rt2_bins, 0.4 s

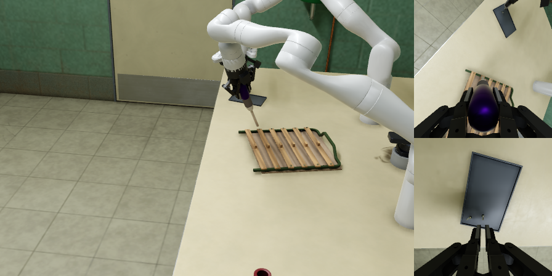R 623 -458 64, 0 0 -100, 2 100 0, 8. L 586 -74 200, -22 -44 -87, -71 -54 46, 36. Camera 543 1535 884, 9 -87 -48, -99 -12 3

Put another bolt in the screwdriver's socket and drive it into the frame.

0 129 128 117 128 128 130 229 105 124 166 123 114 132 255
